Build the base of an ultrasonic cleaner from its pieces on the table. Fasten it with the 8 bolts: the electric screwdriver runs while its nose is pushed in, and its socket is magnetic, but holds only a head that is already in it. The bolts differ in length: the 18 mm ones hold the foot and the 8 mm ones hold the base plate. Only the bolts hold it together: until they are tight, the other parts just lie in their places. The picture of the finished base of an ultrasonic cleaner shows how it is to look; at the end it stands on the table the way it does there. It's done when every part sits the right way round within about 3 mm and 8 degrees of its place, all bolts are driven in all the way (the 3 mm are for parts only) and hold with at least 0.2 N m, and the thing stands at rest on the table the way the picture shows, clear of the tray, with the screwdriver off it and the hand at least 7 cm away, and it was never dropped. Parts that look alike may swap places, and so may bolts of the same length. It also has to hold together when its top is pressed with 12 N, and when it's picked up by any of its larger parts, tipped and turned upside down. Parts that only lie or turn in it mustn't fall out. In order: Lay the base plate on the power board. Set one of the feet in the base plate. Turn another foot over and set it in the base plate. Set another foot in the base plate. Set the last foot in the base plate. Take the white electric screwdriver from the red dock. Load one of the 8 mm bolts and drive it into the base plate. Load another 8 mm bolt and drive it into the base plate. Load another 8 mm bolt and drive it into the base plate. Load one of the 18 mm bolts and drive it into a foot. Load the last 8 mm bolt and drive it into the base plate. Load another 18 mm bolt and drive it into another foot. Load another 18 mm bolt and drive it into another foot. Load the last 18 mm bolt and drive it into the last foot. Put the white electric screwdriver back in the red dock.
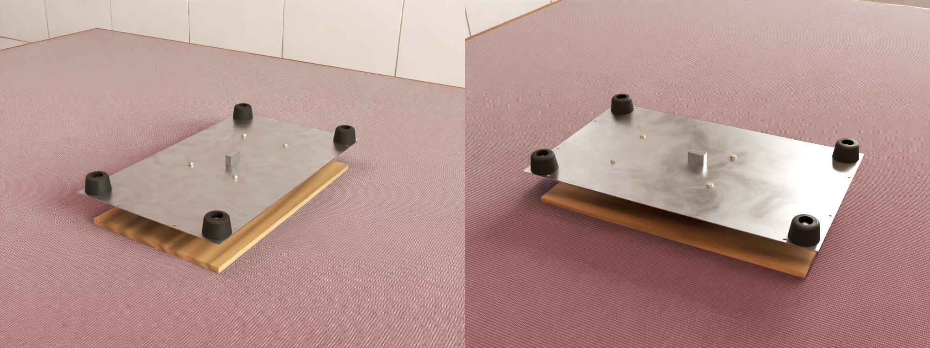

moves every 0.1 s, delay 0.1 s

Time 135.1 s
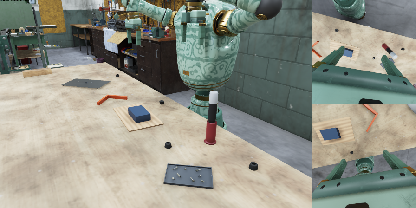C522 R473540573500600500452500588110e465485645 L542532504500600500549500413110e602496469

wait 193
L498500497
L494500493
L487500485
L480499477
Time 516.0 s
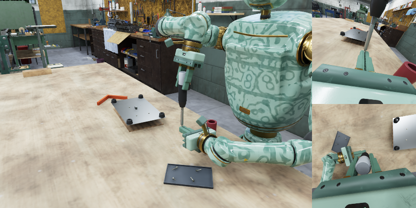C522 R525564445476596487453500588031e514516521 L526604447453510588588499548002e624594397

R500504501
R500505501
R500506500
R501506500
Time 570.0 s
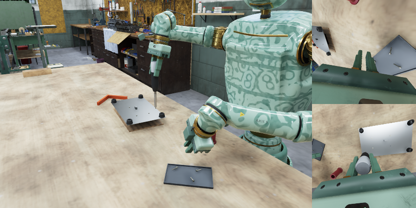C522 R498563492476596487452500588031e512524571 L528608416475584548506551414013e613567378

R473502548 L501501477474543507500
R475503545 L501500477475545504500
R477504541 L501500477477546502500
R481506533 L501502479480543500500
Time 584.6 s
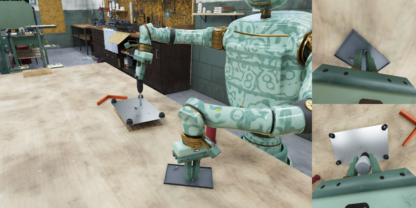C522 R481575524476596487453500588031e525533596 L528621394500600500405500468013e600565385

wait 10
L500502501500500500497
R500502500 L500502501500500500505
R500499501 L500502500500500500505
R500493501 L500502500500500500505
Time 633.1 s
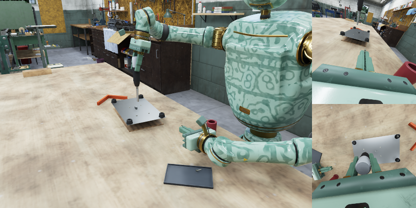C522 R481558495476596487453500588031e511525569 L526605447452510587588499548002e624589391

R536495460
R536495461e497490463
R538495461
R538495461
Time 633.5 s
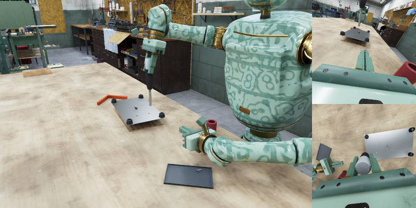C522 R496557477476596488453500588031e509520555 L526605447453510587588499548002e624589391

R536495460
R535495460
R535494460e510490456
R533496465 Le500500500
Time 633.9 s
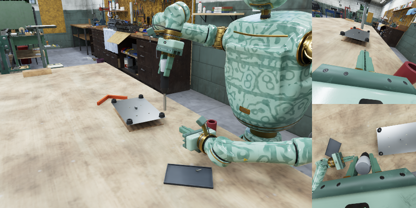C522 R511555460476596488453500588031e511514537 L526605447452510587588499548002e624589391

R529499471
R521504479
R513504486
R508506494
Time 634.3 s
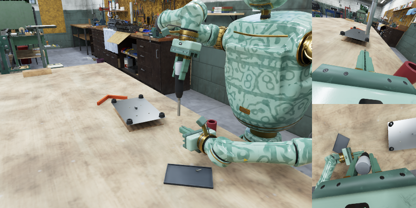C522 R523555447476596488453500588031e515512523 L526605447452510587588499548002e624589391

R504506499
R501504500
R500502500
hold
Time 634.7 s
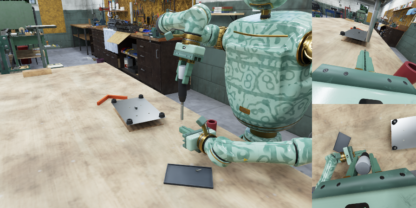C522 R525558445476596487453500588031e515513521 L526605447452510587588499548002e624589391

hold
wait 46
R501500501
R501502501
R501504501
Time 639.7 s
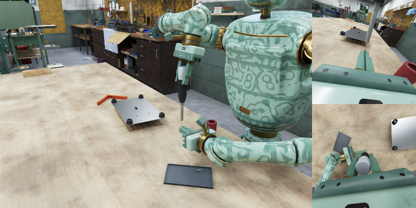C522 R525559445476596487453500588031e515514521 L526605447452510587588499548002e624589391

R501506501
R501507501
R501506501
R501504501
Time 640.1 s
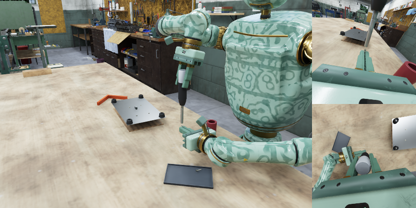C522 R525562446476596487453500588031e514515521 L526605447452510587588499548002e624589391

R501503501
R501503500
R501502500
R501502500
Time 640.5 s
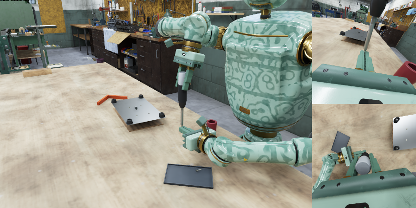C522 R525564446476596487453500588031e514517521 L526605447452510587588499548002e624589391

R501503501
R501504501
R501506500 L500497500
R501506500
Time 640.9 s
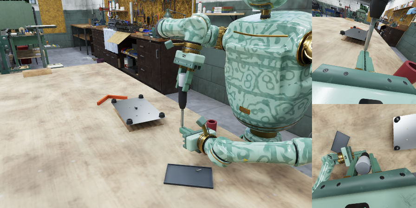C522 R525565446476596487453500588031e514517521 L526605447453511587588499548002e624589391

R501506501
hold
R500502501
R501500500
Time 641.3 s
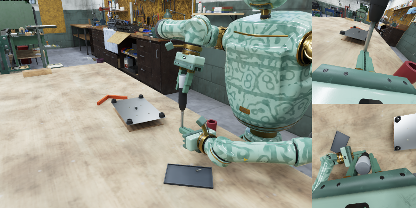C522 R525566446476596487452500588031e514518521 L526605447453511587588499548002e623589391

R501499500 L500497500501500501505
R501499501
hold
hold
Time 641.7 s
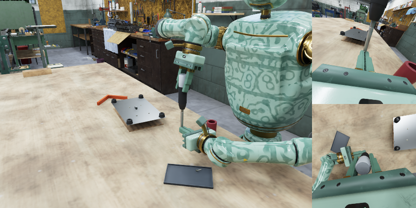C522 R525565446476596487452500588031e514518521 L526605447453510588588499548002e623589391

hold
hold
hold
hold
hold
hold
hold
L501498501
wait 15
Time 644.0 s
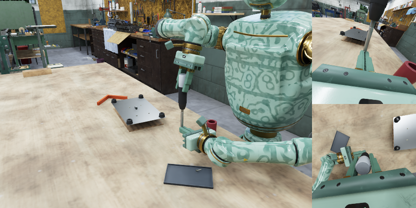C522 R525566446476596487453500588031e514518521 L526605447453511587588499548002e624589391

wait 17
L500499500500500500514
L500499500500500500510
hold
hold
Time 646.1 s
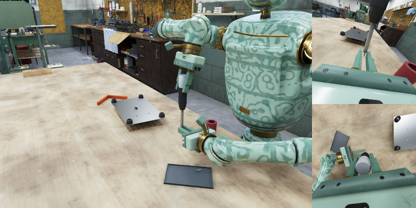C522 R525566446476596487453500588031e514518521 L526605447453511587588499548012e623589391

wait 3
L501499500
R501497500 L502499497
R501495500 L504499493499500501500
R501492501 L506499489496501504500
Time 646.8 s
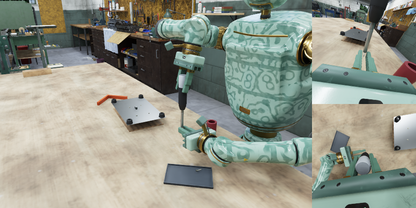C522 R525566446476596487453500588031e514518521 L526605446453511587588499548012e624589391

R501488501 L508499487490502509500
R499486501 L508499486483504516500
R494485503 L507500487476506523500
R486486507 L505502488470509528500
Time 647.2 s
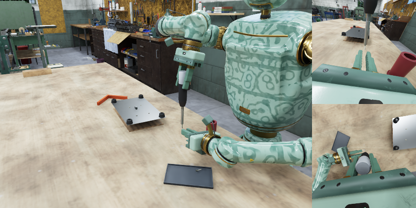C522 R525562446476596487453500588031e514515521 L529605441453516587588517544012e626587388

R476489513 L504503489467512531500
R468493518e491507522 L503503489466515533500
R459496523 L503503488465517532500
R453499525 L503502488466519531500
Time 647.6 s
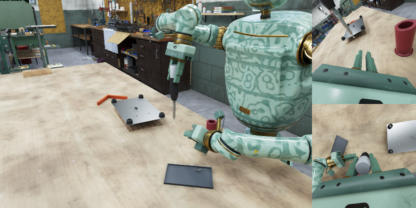C522 R516558451476596487453500588031e512515528 L531606436456535583573567511012e627585385

R451497525 L503501489467522530500
R453497525 L504503490467525529500
R452497526 L503502489467527528500
R453499526 L503502488469528527500
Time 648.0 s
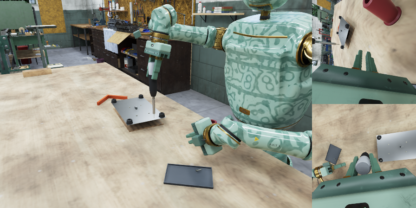C522 R496557461477596487452500588031e509520539 L532607431461554574531584455012e625583383

R456500524 L504502488470530525500
R462502521 L504502488470532524500
R471505516 L504501488471535522500
R481508510 L505501488472536520500
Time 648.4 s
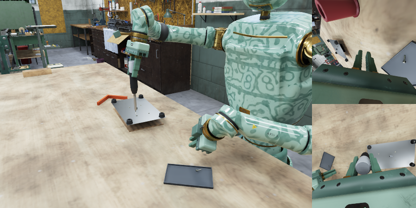C522 R477558471477596487452500588031e508524546 L533608425466571562474557422012e622580382

R491509504 L505501488473538519500
R498508501 L505501488474540517500
R501505500 L505500488475541515500
R501503501e500506499 L504500487476542513500e488493503
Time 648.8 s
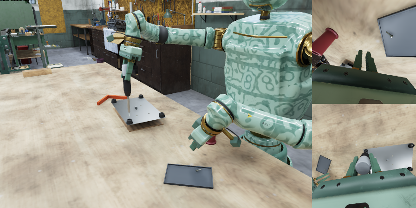C522 R471562474476596487453500588031e508527548 L534609420475584548423513438012e618577381

R501502501 L504500487477543511500
L505500487478544509500
L506501486479545506500
L505500486481546504500
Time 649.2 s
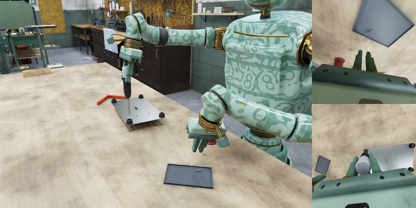C522 R471564474476596487453500588031e508529548 L536609415485594531401485497012e613574382

L505500487483547502500
L505501488484546501500e489497505
L504503489486541499500
L503506491489534498500
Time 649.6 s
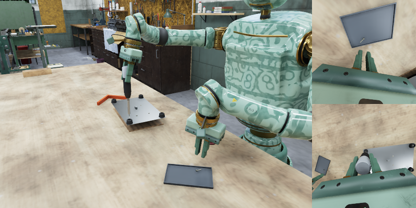C522 R471564474476596487453500588031e508529548 L538609409495599513423489563012e609571383

L502508493492525498500
L502510496495516499500
L502510498
L502509500
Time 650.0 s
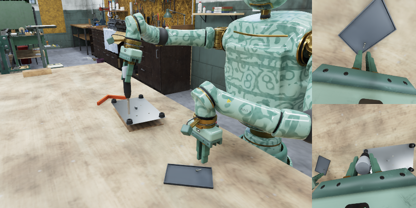C522 R471564474476596487453500588031e508529548 L539613406501600501453499588012e607572385

L501505500500500500500
L500503500
hold
hold
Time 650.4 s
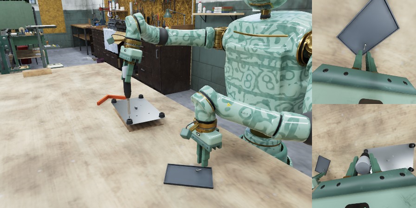C522 R471564474476596487453500588031e508529548 L539616406501600501454500589012e607574385

L501499501
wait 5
L501499500
hold
hold
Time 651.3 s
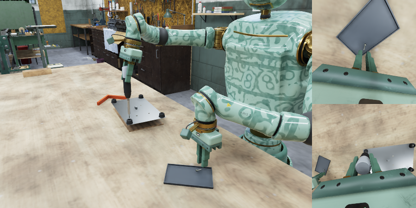C522 R471564474476596487453500588031e508529548 L539616406501600501454500589012e607574385

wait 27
R501500500 L499501499
R501501500 L497502498
R500502500 L495504497500499500500
R500503500 L493506497499499500500
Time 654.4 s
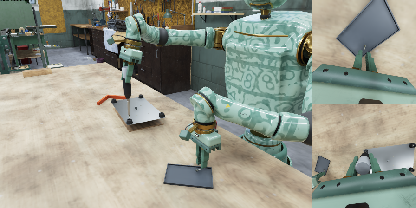C522 R471564474476596487453500588031e508529548 L538617405501600501454500589012e607574386

R501504501 L494506497
R502504501 L495505497
R501504501 L498504498e499505505
R501503500 L500504499
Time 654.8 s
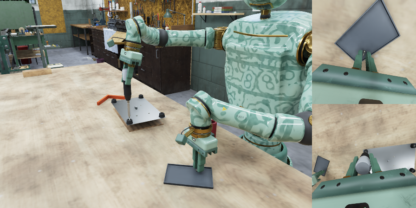C522 R471567474476596487453500588031e508530548 L535619404501600500453501588012e605575388

R501502500 L500503500
R501501500
L500503500500499500500
hold
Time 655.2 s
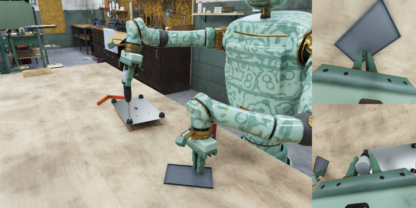C522 R471568474476596487453500588031e508531548 L535621404501600500453501588012e605576389

hold
L501499500500500500497
L501499500500500500497
L501499500500500500497
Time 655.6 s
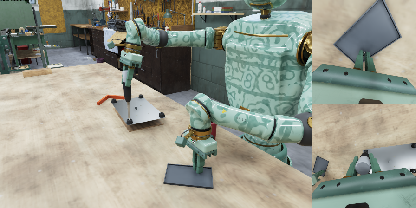C522 R471568474476596487453500588031e508531548 L535621404501600500453500588008e605576389

hold
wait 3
L500500499
L500500498
L500499497
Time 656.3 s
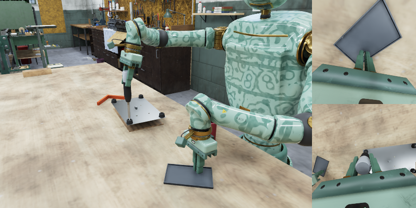C522 R471568474476596487453500588031e508531548 L535621403501600500453500588006e605576389

L500499496500500500505
hold
L500499500
hold
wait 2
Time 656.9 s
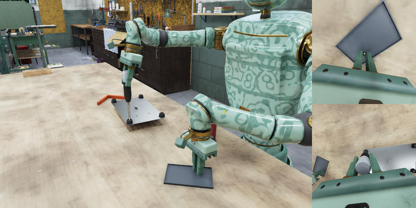C522 R471568474476596487453500588031e508531548 L535621402501600500453500588011e605576389

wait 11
R501499500 L500496500
R501500500 L500493500
R501501500 L502490501
R500502500 L504489501
R500502500 L507491503
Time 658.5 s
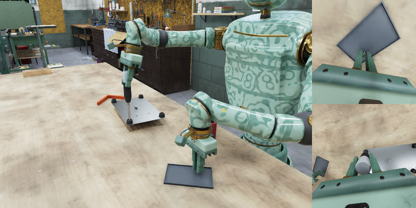C522 R471569474476596487453500588031e508532548 L535618402501600500453500588011e605575388

R500501501 L509495505
R501501501 L509498505
R501501501 L507498504
R501502500
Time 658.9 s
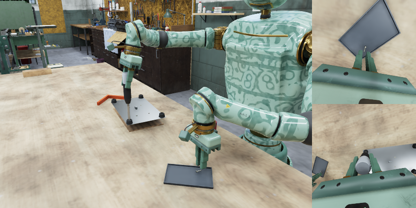C522 R471570474476596487453500588031e508532548 L538616404501600500453500588011e607574386

R501502500
R501504500
R501505500
hold
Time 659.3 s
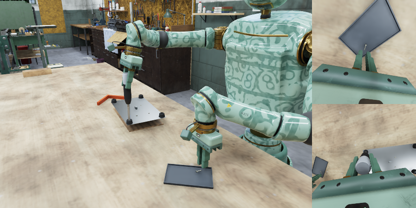C522 R471571474476596487453500588031e508533548 L539616404501600500453500588011e607574386

R500504500
hold
hold
R501503500
